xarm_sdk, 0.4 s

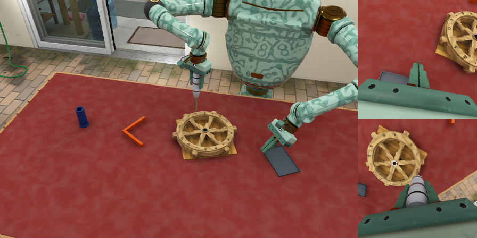R 419 -217 214, 0 0 -100, -30 -95 0, 37. L 543 129 66, 42 -46 -78, -74 -67 0, 2. Base. Camera 1419 131 985, -67 -29 -68, -39 92 -1
right.set_servo_cartesian([418.5, -216.8, 214.0, -179.9, -0.2, -17.7])
right.set_gripper_position(283)
left.set_servo_cartesian([543.4, 129.4, 66.0, -180.0, -38.4, -48.0])
left.set_gripper_position(12)
base.move(0.0, 0.0, 0.0)

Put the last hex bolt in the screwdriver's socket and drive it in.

right.set_servo_cartesian([418.7, -216.8, 215.5, -179.9, -0.2, -17.7])
right.set_gripper_position(208)
left.set_servo_cartesian([517.2, 117.3, 61.8, -180.8, -49.5, -66.3])
left.set_gripper_position(3)
